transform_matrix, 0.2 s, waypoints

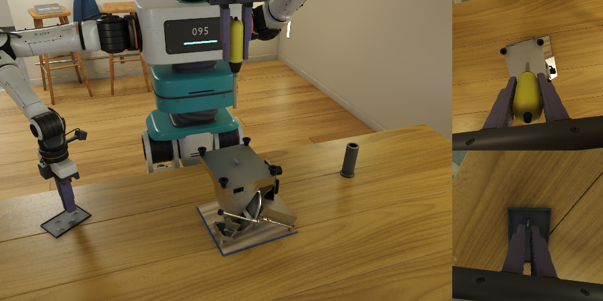R 305 -434 41, 0 0 -100, 88 48 0, 9. L 399 23 468, 0 0 -100, -2 100 0, 34. Base. Camera 1229 -258 753, -81 25 -53, 30 96 0
right matrix: -0.483 0.876 0.001 0.305 0.876 0.483 -0.002 -0.434 -0.002 0.000 -1.000 0.041; gripper: 0.009
left matrix: -1.000 -0.019 -0.002 0.399 -0.019 1.000 0.005 0.023 0.002 0.005 -1.000 0.468; gripper: 0.034
base: 0.000 0.000 0.000

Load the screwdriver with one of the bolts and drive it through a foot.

right matrix: -0.483 0.876 0.001 0.304 0.876 0.483 -0.001 -0.434 -0.001 0.001 -1.000 0.041; gripper: 0.010
left matrix: -1.000 -0.018 0.006 0.401 -0.018 1.000 0.003 0.013 -0.006 0.003 -1.000 0.465; gripper: 0.024
